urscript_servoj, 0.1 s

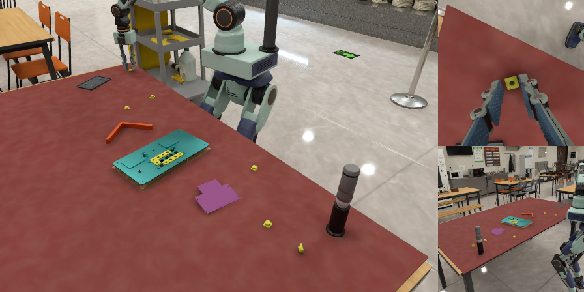R joints 76 53 0 81 1 46 -104, 167 -569 35, 0 0 -100, -45 89 0, 29. Torso joints 330. Base. Camera 1172 901 671, -63 -53 -56, -64 77 -1
servoj([1.3331, 0.9309, -0.0048, 1.4070, 0.0096, 0.8024, -1.8115])
rq_move(202)
set_torso([0.330])
set_base([0.000, 0.000, 0.0000])

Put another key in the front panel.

servoj([1.3326, 0.9402, -0.0050, 1.4081, 0.0090, 0.7908, -1.8111])
